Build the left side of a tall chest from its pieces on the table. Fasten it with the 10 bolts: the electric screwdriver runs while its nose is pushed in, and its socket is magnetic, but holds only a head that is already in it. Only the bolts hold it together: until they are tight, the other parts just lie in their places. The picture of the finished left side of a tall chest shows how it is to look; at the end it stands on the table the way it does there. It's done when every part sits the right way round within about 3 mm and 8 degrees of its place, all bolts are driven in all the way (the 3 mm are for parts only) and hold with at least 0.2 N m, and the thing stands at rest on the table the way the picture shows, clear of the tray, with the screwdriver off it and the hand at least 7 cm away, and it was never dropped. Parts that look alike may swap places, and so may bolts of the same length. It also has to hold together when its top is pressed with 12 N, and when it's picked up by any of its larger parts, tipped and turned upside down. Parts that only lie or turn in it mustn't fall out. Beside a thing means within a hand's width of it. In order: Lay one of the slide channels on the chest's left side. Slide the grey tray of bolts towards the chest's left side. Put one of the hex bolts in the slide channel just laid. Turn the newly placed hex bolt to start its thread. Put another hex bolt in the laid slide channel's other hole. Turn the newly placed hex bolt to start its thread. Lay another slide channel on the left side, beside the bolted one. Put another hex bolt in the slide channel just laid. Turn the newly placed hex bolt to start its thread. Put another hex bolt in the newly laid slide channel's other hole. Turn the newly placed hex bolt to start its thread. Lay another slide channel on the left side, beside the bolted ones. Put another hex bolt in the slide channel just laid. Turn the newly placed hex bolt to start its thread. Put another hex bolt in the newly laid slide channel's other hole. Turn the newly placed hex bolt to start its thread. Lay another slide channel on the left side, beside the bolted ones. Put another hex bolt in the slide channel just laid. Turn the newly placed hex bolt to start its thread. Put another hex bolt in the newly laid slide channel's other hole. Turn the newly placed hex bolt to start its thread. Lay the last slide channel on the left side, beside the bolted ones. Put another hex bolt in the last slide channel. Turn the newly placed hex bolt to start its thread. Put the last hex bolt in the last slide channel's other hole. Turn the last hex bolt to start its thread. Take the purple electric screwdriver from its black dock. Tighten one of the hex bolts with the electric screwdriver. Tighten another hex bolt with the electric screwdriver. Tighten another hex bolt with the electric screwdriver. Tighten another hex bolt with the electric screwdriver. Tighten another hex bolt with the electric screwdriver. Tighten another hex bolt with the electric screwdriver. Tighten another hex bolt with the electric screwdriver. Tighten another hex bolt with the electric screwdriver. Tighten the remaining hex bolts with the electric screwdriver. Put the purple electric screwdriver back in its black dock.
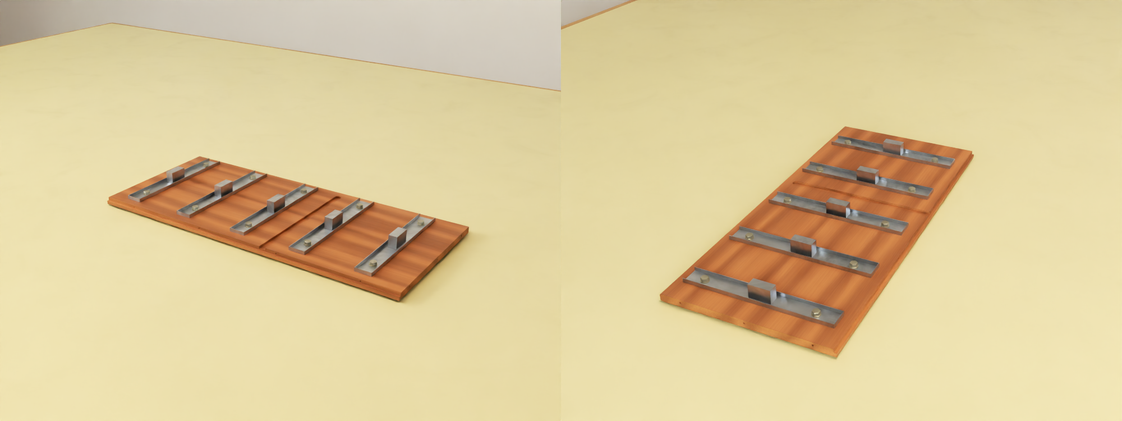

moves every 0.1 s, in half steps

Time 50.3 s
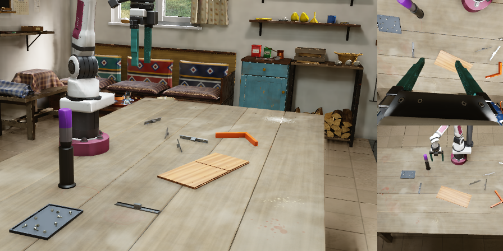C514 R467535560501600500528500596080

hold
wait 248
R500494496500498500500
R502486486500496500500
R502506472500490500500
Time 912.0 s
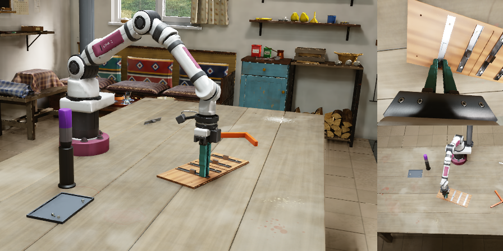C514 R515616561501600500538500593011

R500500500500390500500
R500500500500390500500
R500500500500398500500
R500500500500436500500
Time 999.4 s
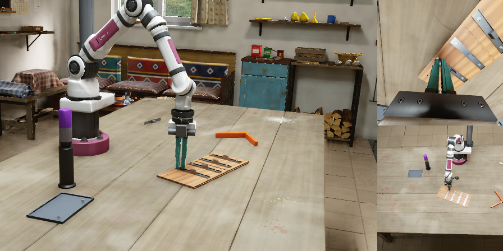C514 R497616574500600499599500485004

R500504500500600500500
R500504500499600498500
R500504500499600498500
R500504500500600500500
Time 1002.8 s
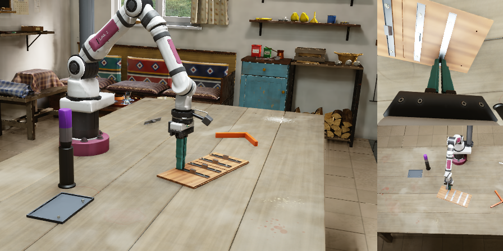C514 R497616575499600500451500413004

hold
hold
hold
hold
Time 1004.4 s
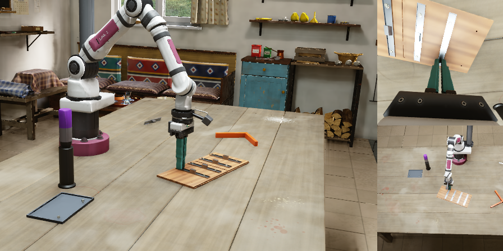C514 R497616575499600500451500413004

hold
hold
hold
hold
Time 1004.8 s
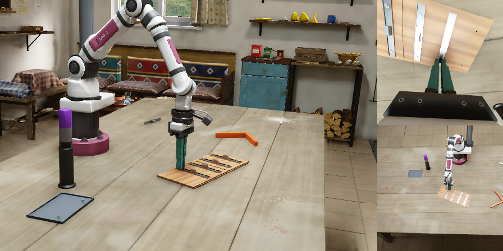C514 R497616575499600500451500413004

hold
hold
hold
hold
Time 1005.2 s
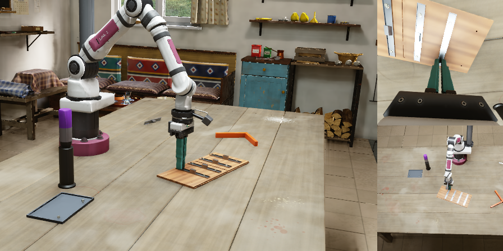C514 R497616575499600500451500413004

hold
hold
hold
hold
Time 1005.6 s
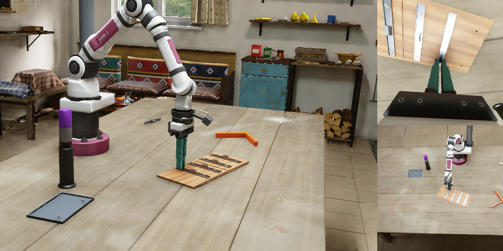C514 R497616575499600500451500413004

hold
hold
hold
hold
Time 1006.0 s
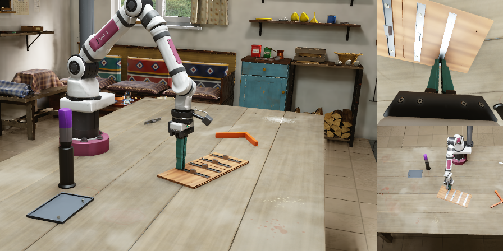C514 R497616575499600500451500413004

hold
hold
hold
hold
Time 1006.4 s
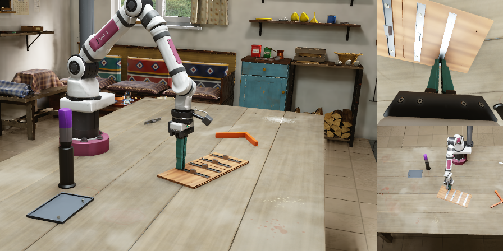C514 R497616575499600500451500413004

hold
hold
hold
hold
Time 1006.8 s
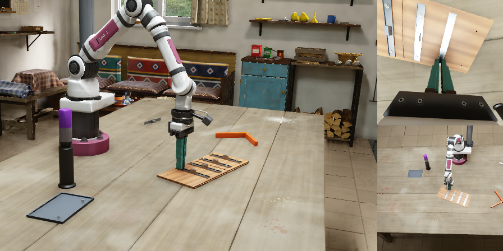C514 R497616575499600500451500413004

hold
hold
hold
hold
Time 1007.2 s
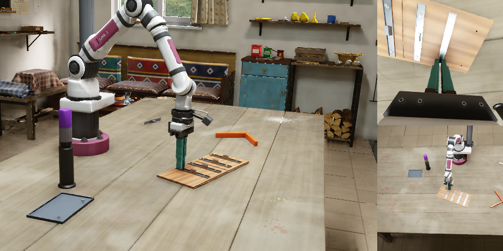C514 R497616575499600500451500413004

hold
hold
hold
hold
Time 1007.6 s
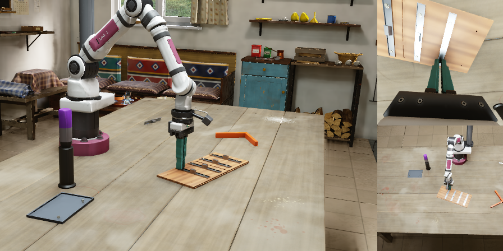C514 R497616575499600500451500413004

hold
hold
hold
hold
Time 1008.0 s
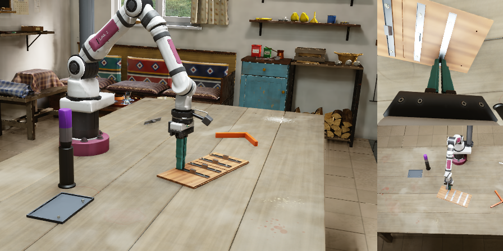C514 R497616575499600500451500413004

hold
hold
hold
hold
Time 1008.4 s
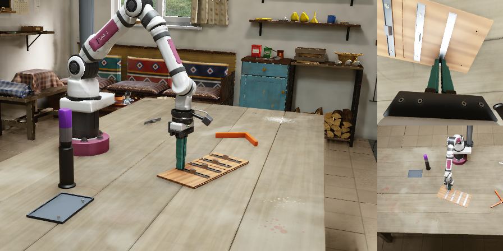C514 R497616575499600500451500413004

hold
hold
hold
hold
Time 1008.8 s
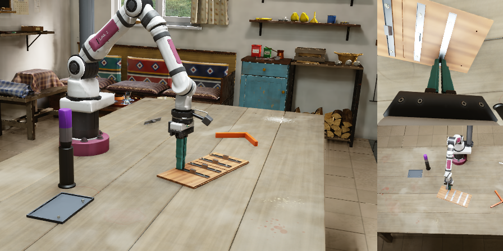C514 R497616575499600500451500413004

hold
hold
hold
hold
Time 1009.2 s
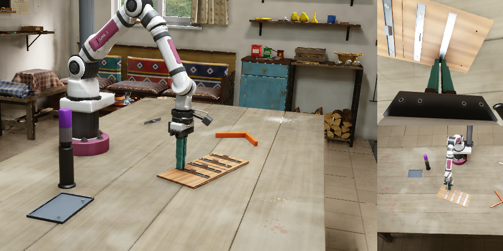C514 R497616575499600500451500413004

hold
hold
hold
hold
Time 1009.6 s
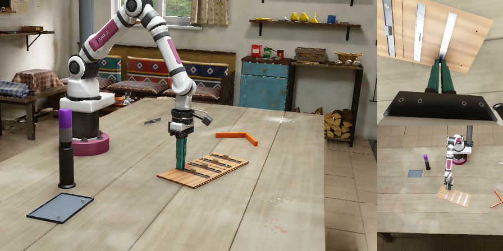C514 R497616575499600500451500413004

hold
hold
hold
hold
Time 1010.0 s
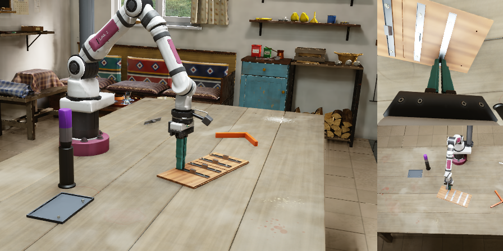C514 R497616575499600500451500413004

hold
hold
hold
hold
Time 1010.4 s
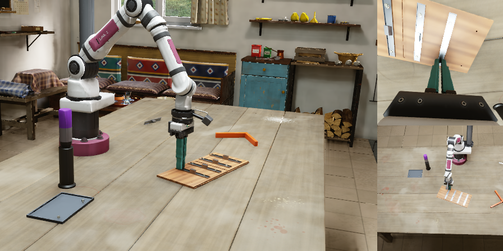C514 R497616575499600500451500413004

hold
hold
hold
hold
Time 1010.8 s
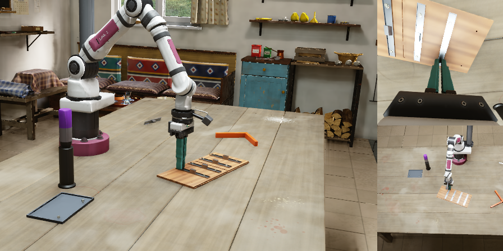C514 R497616575499600500451500413004

hold
hold
hold
hold
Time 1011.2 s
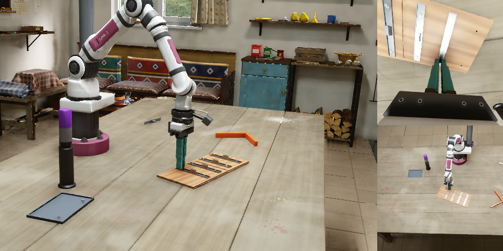C514 R497616575499600500451500413004

hold
hold
hold
hold
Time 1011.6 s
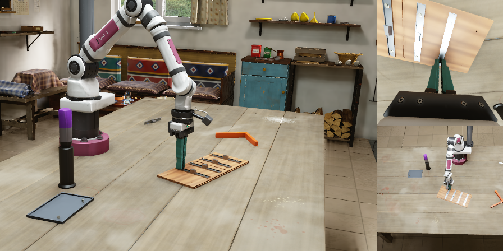C514 R497616575499600500451500413004

hold
R500500500
R498502501
hold
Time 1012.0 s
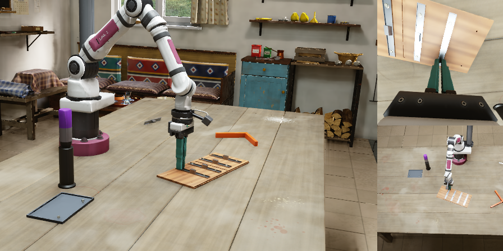C514 R497616575500600500451500413004

R498500501500500500518
hold
hold
hold
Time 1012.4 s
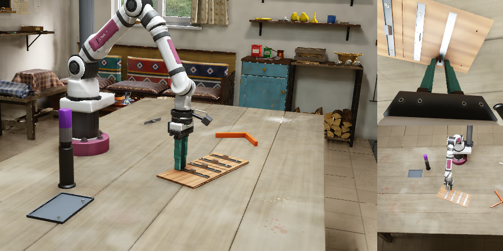C514 R497616575500600500451500413022

R501496502
R504480512500496500500
R506464526500488500500
R515466551500478500500
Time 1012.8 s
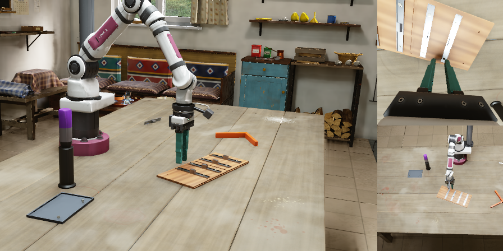C514 R497611578500600500455500411022

R519476573500468500500
R520484588500460500500
R522488596500456500500
R522490601503452501500
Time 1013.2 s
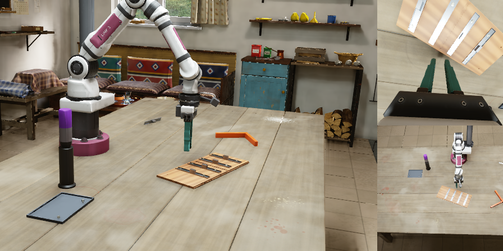C514 R502607599500600498486498401022

R518490601503446501509
R513490601503442501500
R509490601504440500500
R504494601504438500500
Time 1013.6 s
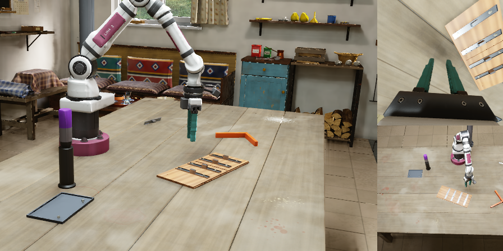C514 R505605621500600499530499405031

R498496602504436498500
R493498602502434499500
R488500600503432501500
R481500599503430501500
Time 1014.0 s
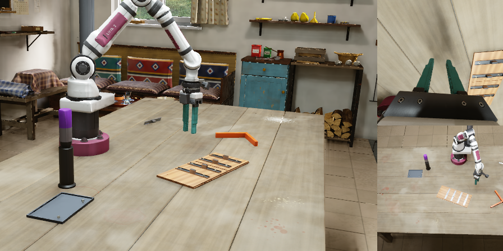C514 R503604643501600498572498431031

R474500599504430500500
R467502598504430500500
R462504598503430501500
R458504595504430503500
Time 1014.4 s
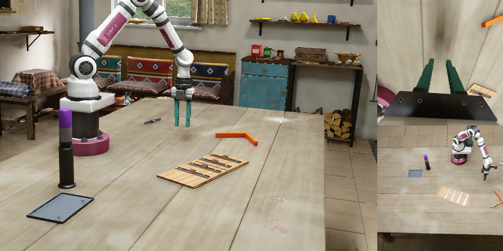C514 R495605664501600499597498477031

R458502593504432503500
R459502592503432501500
R458504595503434501500
R458504595503438501500
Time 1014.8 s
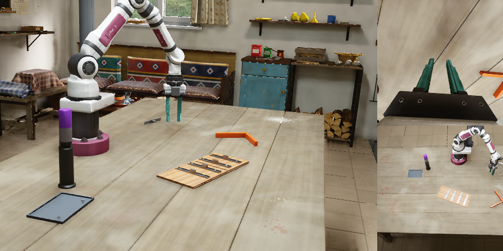C514 R486605684501600499596499527031

R458506593503440501500
R458508593504442503500
R460510594502444504500
R462510593503448501500
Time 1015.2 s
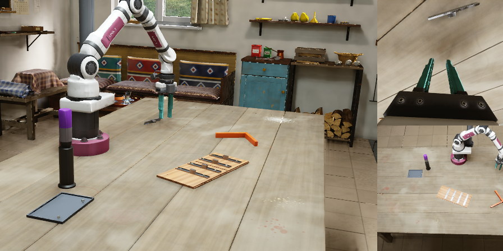C514 R478607704501600499576500565031

R464510592503454501500
R467512586503460501500
R473516574503468501500
R481522555503476501500
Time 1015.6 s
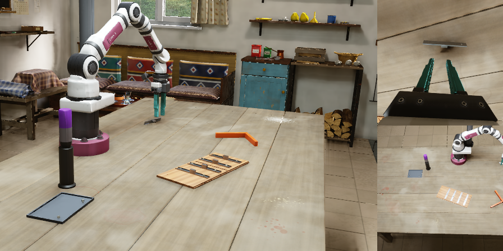C514 R471610721500600499556500583031

R487524536503484501500
R493516517503492501500
hold
hold
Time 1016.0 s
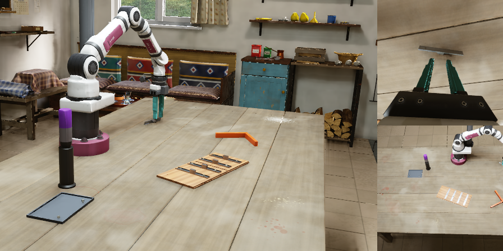C514 R470612724500600500552500586031

hold
hold
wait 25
R500502500500502500500
R501506502500504500500
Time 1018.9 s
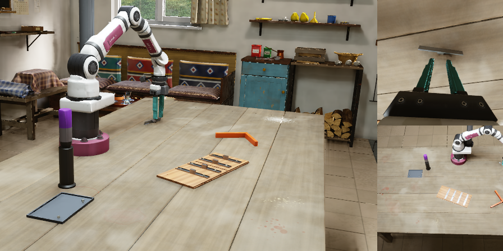C514 R470613724500600501552499585031

R499510503500506500500
R498508501500506500500
R497510499
R497514499
